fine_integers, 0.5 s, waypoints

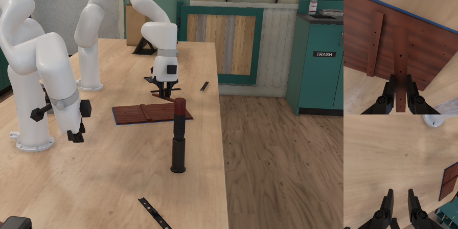R 276 -503 138, 1 48 -88, -11 87 47, 26. L 472 28 94, -2 -16 -99, 79 60 -11, 20. Camera 629 -1479 593, -8 93 -37, 100 9 2
27601,-50286,13755,-1625,30061,7602,2611,47225,2804,9446,13525,27619,-2365,1994

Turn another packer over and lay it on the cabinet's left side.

22877,-60866,9987,2113,31283,3274,2610,47570,2556,4997,18296,25678,-77,9
